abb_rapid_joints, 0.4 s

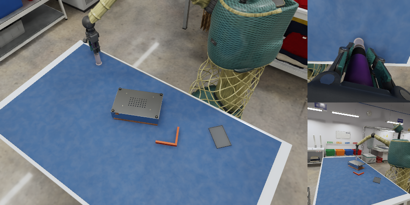R joints 122 21 1 70 -14 -51 -24, 897 -469 908, 1 1 -100, 27 -96 0, 35. Torso joints 640. Base. Camera 1093 976 2132, -25 -54 -81, -90 43 -1
MoveAbsJ [121.9,21.0,1.1,70.0,-14.5,-50.8,-24.0], vmax, fine, tool0;
g_MoveTo 34.7;
Set_torso [639.8];
Set_base [0.0,0.0,0.0];

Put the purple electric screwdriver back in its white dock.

MoveAbsJ [121.8,21.0,1.2,70.0,-14.4,-50.8,-23.9], vmax, fine, tool0;
g_MoveTo 55.9;
